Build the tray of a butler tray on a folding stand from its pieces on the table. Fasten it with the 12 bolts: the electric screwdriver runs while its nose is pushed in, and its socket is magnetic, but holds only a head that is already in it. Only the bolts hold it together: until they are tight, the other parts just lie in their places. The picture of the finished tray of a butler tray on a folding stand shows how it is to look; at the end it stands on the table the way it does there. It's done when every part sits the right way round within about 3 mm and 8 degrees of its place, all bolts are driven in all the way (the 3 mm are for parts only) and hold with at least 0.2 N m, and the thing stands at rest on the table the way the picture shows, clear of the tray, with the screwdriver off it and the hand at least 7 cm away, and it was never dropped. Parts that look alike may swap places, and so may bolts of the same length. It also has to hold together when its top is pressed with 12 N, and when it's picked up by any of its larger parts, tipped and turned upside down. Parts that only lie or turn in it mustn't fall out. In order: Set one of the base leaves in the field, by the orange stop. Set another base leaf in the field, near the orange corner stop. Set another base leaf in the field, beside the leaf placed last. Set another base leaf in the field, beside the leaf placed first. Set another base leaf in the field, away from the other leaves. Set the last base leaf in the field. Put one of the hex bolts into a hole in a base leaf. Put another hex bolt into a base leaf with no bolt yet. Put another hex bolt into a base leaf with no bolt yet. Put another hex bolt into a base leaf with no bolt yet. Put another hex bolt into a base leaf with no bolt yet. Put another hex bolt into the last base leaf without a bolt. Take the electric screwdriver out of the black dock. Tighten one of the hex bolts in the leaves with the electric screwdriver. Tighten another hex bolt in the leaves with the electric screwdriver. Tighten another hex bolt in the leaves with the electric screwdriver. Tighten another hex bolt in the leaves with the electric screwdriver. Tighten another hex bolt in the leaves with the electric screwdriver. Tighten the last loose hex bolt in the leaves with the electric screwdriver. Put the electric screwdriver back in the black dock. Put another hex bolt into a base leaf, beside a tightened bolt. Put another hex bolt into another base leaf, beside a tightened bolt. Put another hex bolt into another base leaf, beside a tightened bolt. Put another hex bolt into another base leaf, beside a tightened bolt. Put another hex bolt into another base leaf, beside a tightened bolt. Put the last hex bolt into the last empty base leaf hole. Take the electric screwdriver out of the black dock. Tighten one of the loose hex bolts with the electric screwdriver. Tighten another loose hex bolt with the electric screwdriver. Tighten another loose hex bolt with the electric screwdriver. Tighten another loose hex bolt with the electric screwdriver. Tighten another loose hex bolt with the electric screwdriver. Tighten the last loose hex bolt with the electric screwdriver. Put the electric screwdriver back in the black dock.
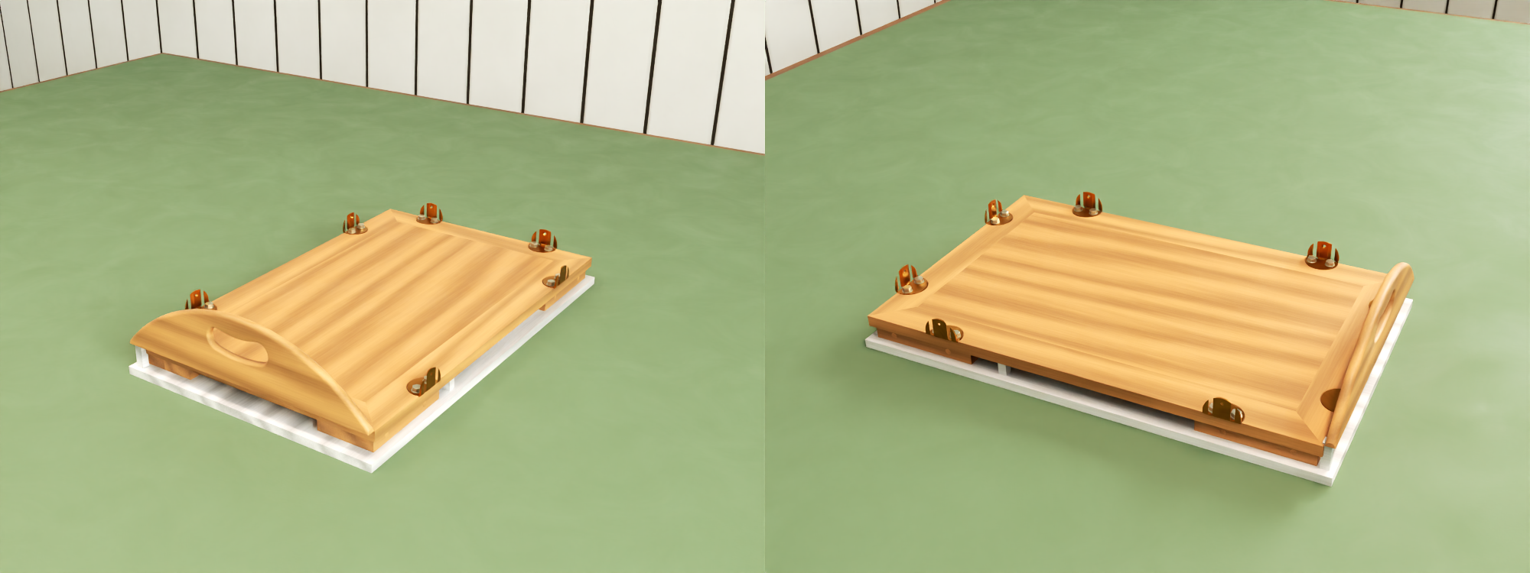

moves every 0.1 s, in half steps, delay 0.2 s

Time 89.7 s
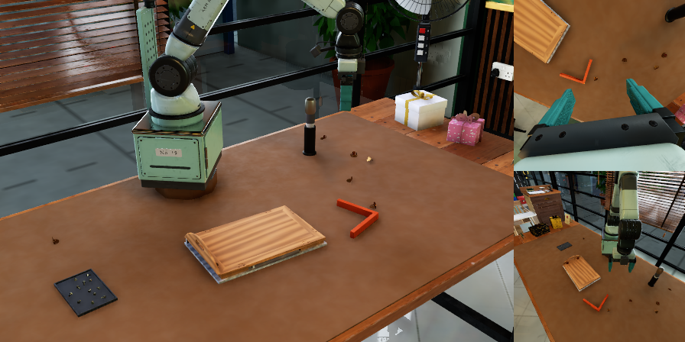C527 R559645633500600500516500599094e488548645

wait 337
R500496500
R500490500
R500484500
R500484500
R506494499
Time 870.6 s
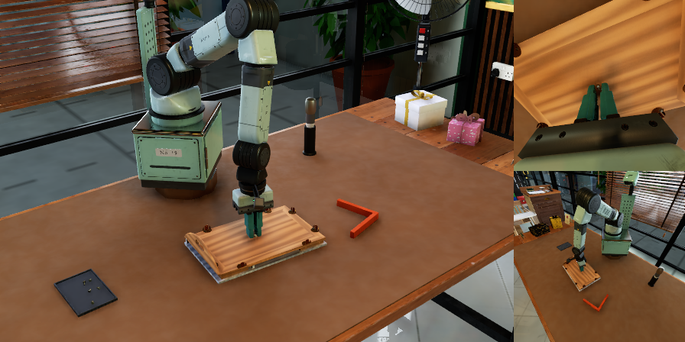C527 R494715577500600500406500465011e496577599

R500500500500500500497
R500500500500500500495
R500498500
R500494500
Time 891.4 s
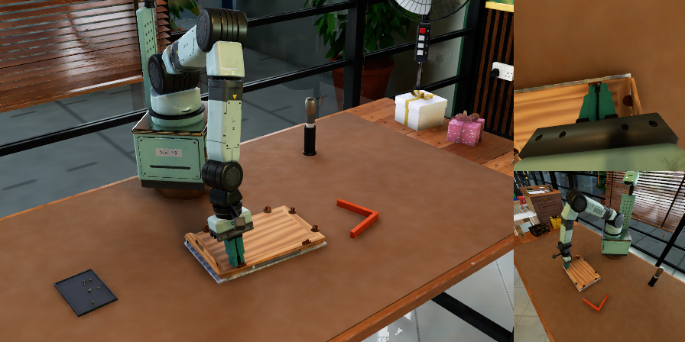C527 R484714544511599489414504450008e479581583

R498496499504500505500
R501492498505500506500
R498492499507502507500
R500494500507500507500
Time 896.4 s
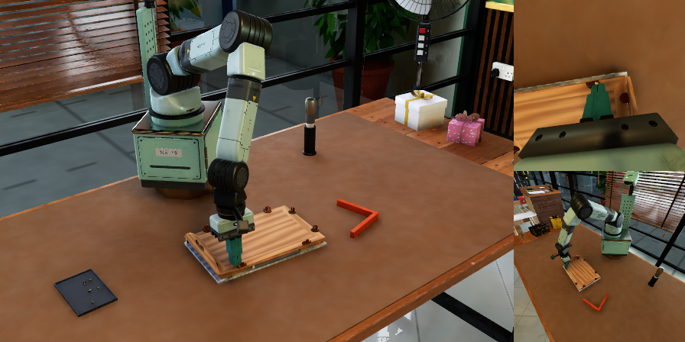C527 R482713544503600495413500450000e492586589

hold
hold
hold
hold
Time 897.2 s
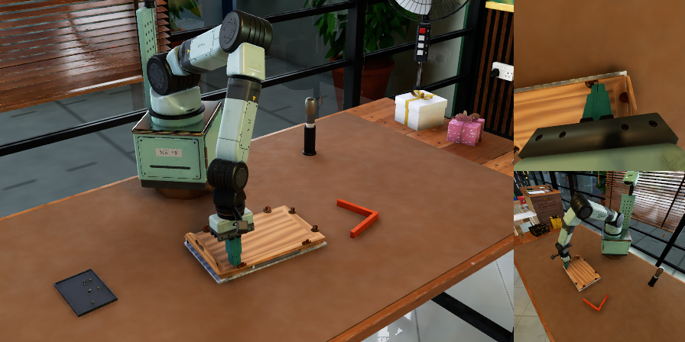C527 R482713544503600495413500450000e494586590

R499500502
R499498502
R500496500
R500494500
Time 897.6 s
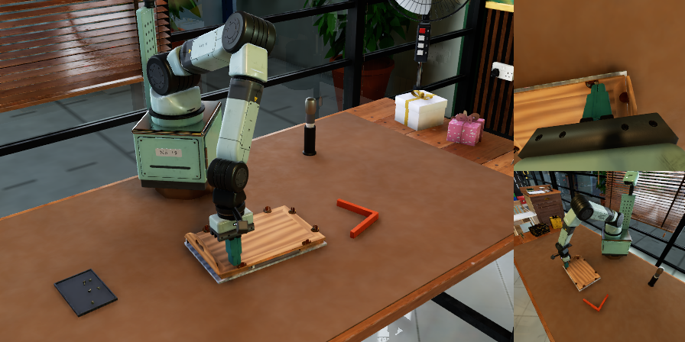C527 R482713544503600495413500450000e494586590

hold
R500496503
R501498506
R501498506
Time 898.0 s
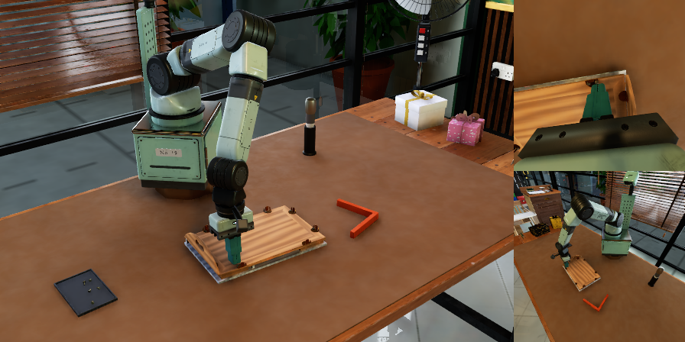C527 R482712544503600495413500450000e494586590

R501500506
R501500506
hold
hold
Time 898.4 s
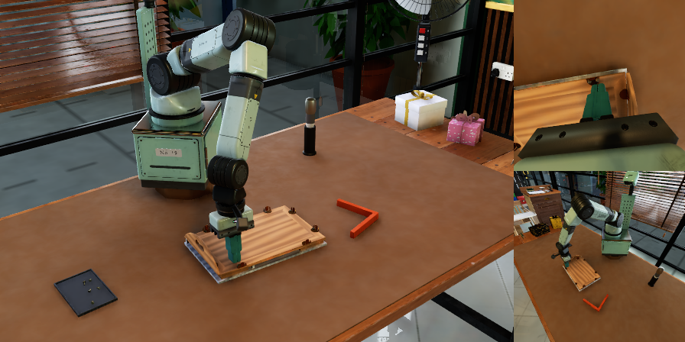C527 R482712545503600495413500450000e494585591

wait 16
R501500498
R502500494
R502500494
R503500495
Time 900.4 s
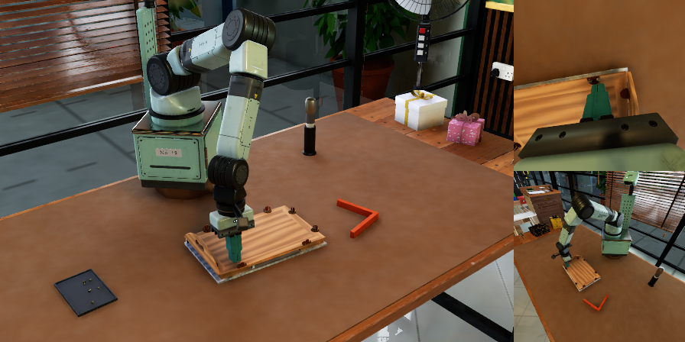C527 R483712545503600495413500450000e494585591

R503500495
hold
R501502498
hold
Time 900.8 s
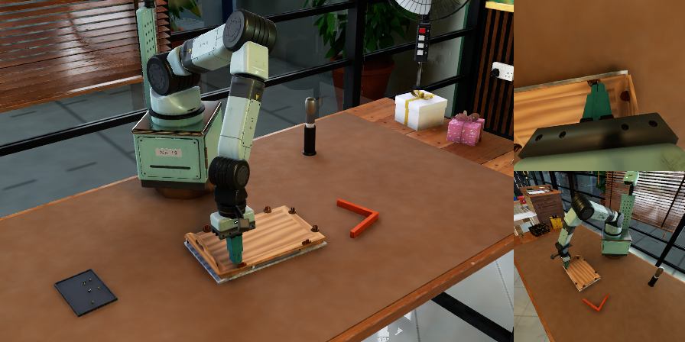C527 R483712544503600495413500450000e494586591

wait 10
R501502498
hold
hold
hold
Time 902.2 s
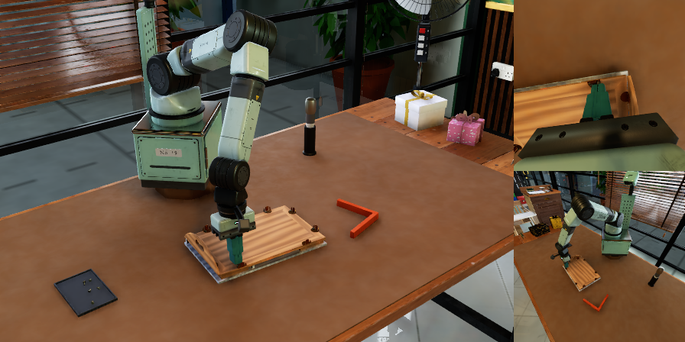C527 R483712544503600495413500450000e495586591

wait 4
R500502500
hold
R500504500
R500504500
R500504500
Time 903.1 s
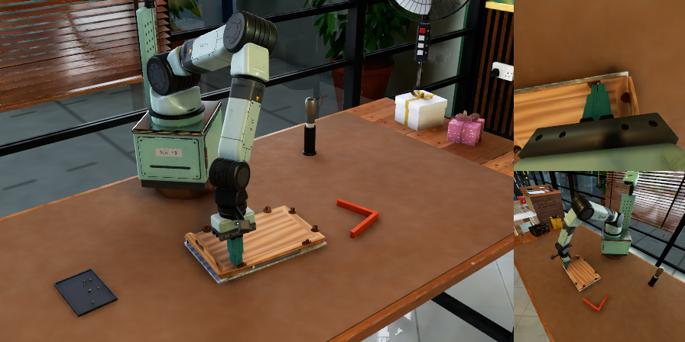C527 R483713544503600495413500450000e495587591

R500504500
hold
hold
hold
hold
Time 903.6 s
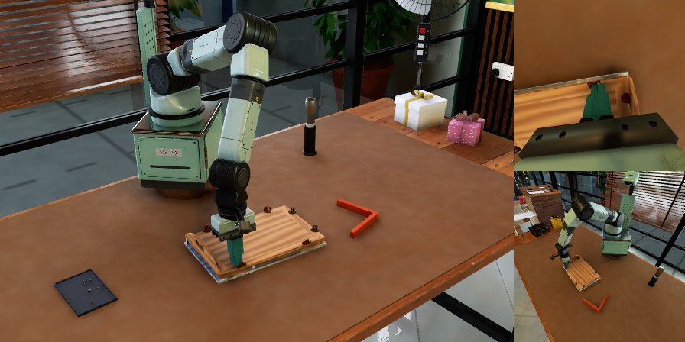C527 R483713544503600495413500450000e494587590

hold
hold
hold
hold
hold
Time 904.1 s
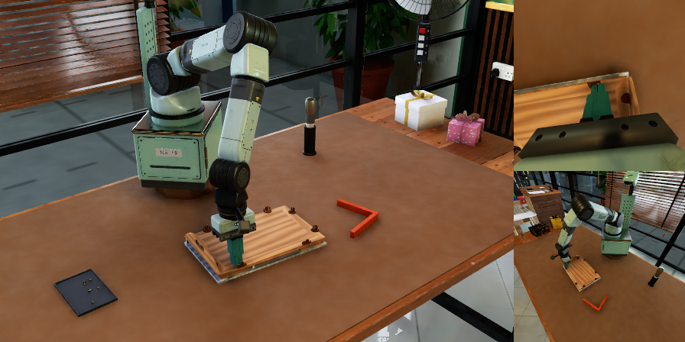C527 R483713544503600495413500450000e494587590

Re508508503
hold
hold
R499504502
R500504503
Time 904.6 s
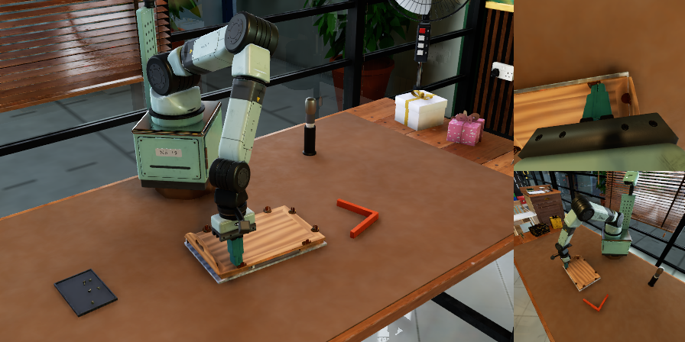C527 R483713544503600495413500450000e495587591

hold
R500504503
hold
R499504504
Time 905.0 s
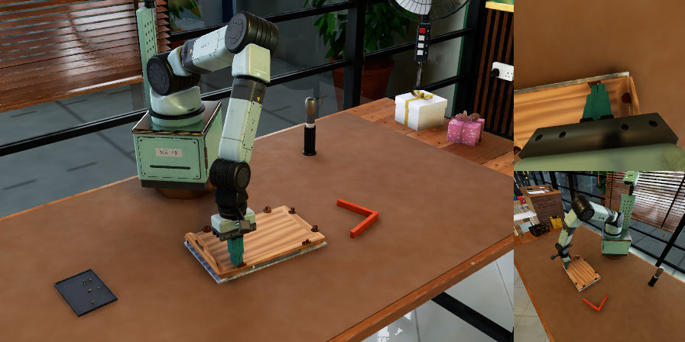C527 R484713544503600495413500450000e495587591

hold
hold
R500504503
hold
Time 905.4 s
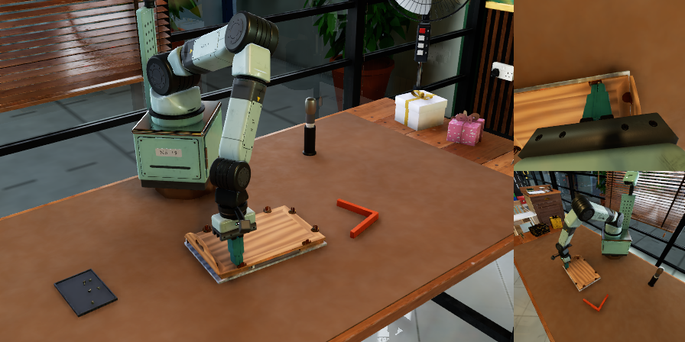C527 R484713544503600495413500450000e495587591

hold
hold
hold
hold
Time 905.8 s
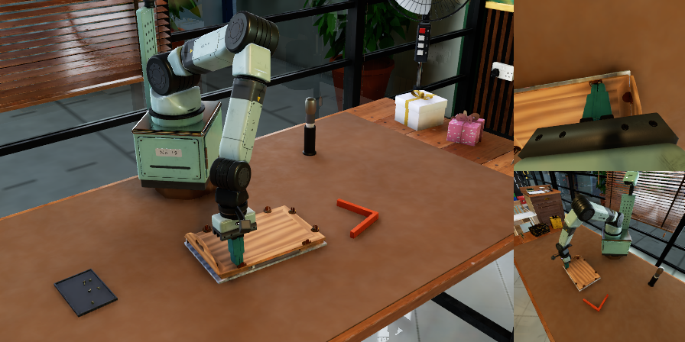C527 R484713545503600495413500450000e496587591

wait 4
R499502502
R499500502
R499498502
R500496500
R500494500
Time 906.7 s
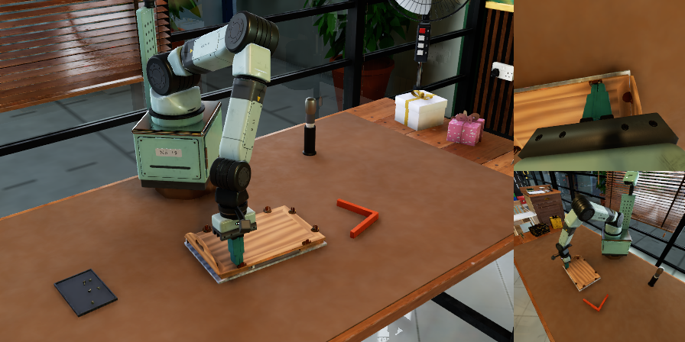C527 R484713545503600495413500450000e496587591

R497496500
R493498503
R493498503
R495498504
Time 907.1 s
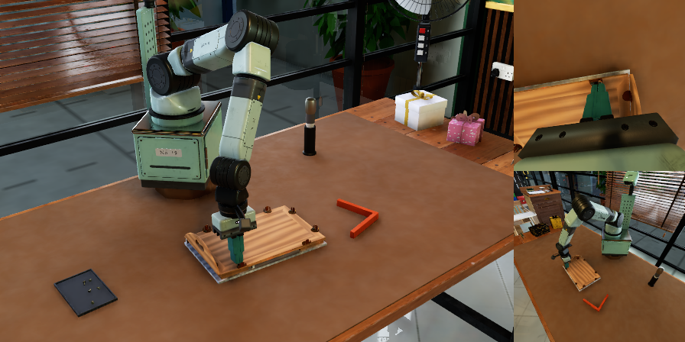C527 R484712545503600495413500450000e496586592

R495500504
hold
hold
hold
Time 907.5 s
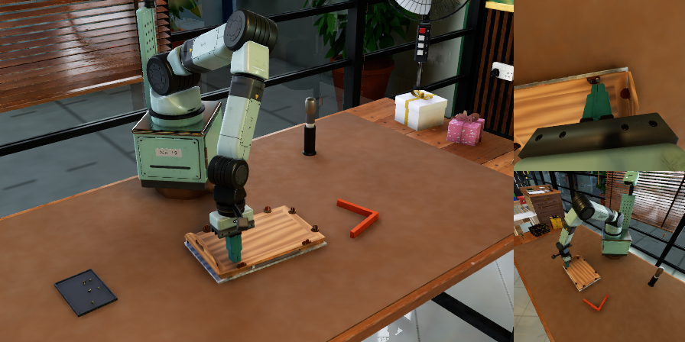C527 R482712546503600495413500450000e495586591

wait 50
R500498500
R500494500
R500488500
R501482498
R492470497
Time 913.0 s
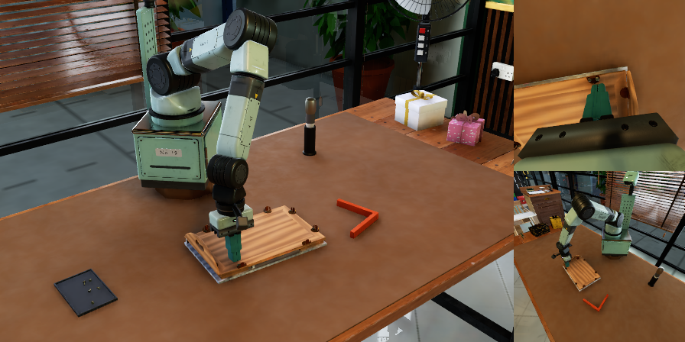C527 R482711546503600495413500450000e495585592

R483458496502500501511
R464446492502502501500
R443436484
R419444476500506500500
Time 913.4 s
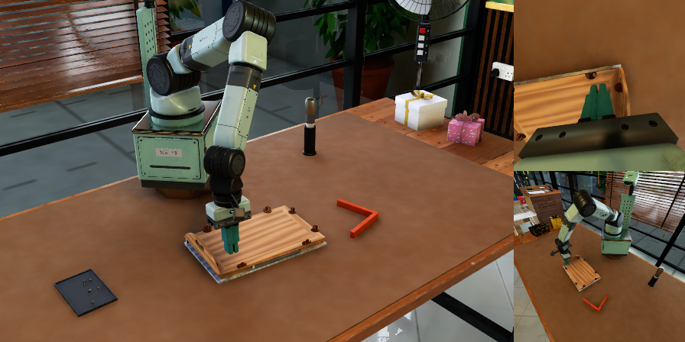C527 R480704545502600495413500450011e494581594

R403466475502508501500
R392486472503510502500
R393494471503510500500
R393498468503510500500
